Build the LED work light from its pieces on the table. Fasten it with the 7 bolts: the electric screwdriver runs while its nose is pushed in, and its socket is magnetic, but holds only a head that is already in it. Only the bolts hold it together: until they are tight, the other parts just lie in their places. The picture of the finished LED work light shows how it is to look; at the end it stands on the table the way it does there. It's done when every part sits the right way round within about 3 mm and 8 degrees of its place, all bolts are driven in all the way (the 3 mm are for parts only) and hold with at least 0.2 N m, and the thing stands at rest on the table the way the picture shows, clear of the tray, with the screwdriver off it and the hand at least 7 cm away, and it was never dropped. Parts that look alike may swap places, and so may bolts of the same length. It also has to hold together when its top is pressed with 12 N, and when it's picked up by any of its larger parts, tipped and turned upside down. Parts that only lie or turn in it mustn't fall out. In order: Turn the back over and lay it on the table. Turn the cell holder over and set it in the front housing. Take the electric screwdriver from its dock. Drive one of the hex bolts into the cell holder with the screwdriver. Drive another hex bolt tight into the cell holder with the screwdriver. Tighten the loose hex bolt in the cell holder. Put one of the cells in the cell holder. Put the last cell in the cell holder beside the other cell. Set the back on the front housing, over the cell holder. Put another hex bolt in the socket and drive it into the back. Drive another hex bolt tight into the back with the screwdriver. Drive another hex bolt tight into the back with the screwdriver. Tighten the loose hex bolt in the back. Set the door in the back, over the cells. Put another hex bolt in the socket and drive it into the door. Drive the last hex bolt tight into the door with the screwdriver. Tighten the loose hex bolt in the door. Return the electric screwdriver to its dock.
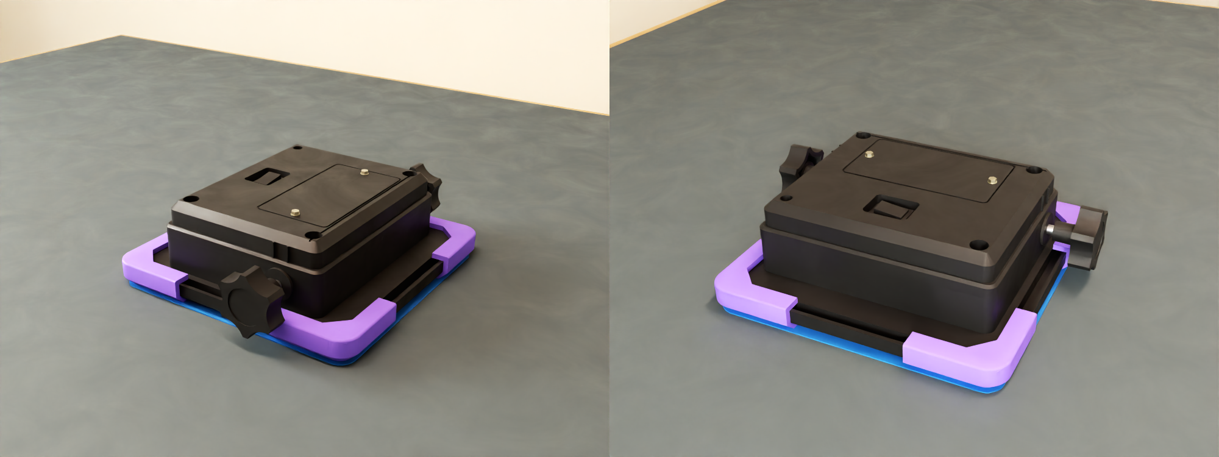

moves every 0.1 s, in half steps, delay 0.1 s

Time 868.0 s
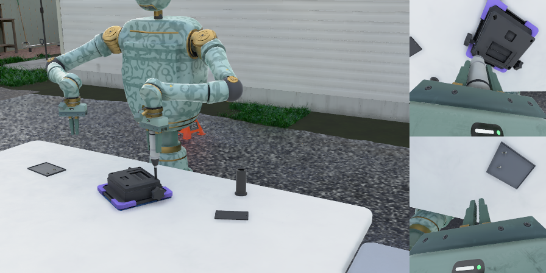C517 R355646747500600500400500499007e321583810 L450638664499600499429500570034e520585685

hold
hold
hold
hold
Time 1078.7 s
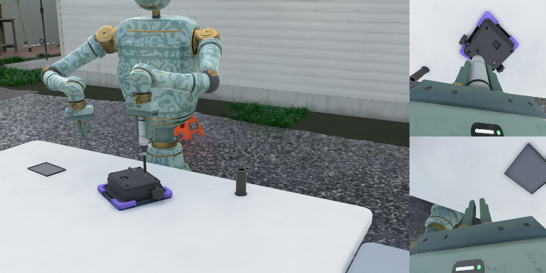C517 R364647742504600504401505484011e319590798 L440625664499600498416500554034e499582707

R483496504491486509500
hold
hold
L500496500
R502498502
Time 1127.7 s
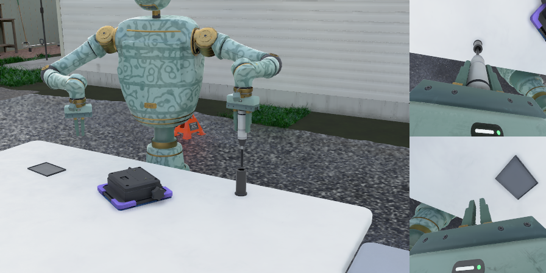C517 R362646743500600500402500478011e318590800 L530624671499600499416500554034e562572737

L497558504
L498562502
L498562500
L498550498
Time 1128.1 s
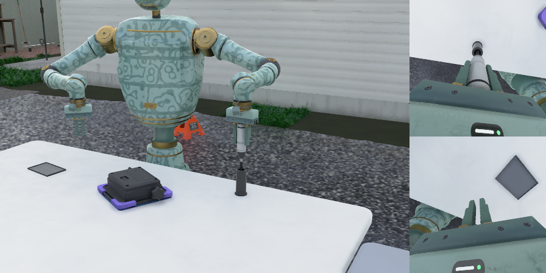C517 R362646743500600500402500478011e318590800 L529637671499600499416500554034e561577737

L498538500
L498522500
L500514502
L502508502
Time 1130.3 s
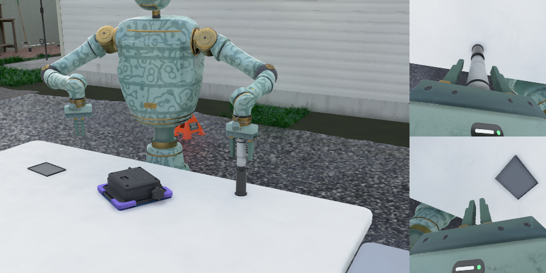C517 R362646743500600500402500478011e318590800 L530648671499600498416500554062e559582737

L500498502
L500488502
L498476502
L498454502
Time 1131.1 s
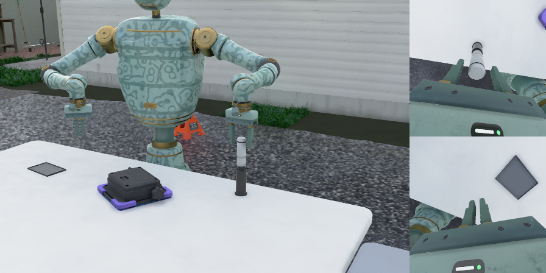C517 R362646743500600500402500478011e318590800 L529631671500600498416501554062e562574737

L500428500
L500444502
L500462502
L500480500
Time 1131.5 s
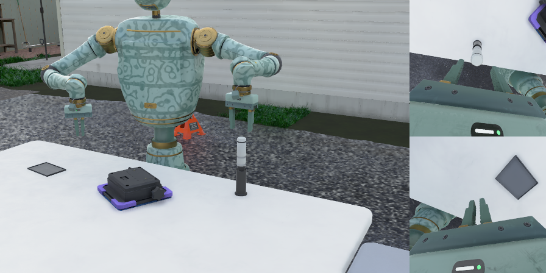C517 R362646743500600500402500478011e318590800 L529619671499600498416500554062e563570736

hold
hold
hold
hold
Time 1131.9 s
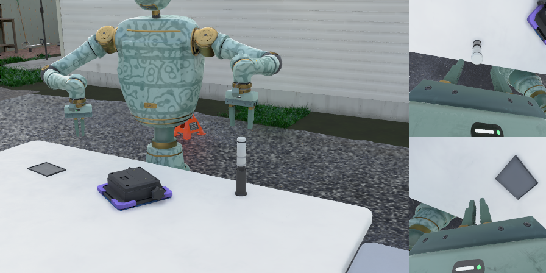C517 R362646743500600500402500478011e318590800 L529618671499600499416500554062e563569736

hold
hold
hold
hold
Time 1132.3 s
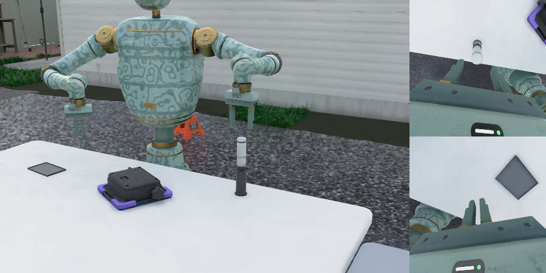C517 R362646743500600500402500478011e318590800 L529618671499600499416500554062e563569736

hold
hold
hold
hold
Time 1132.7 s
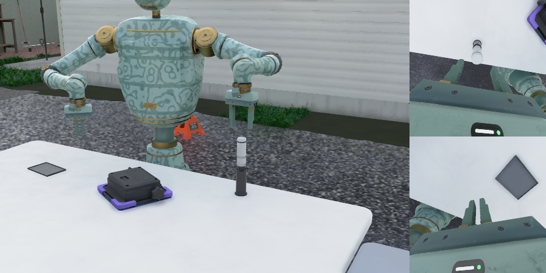C517 R362646743500600500402500478011e318590800 L529618671499600499416500554062e563569736

done
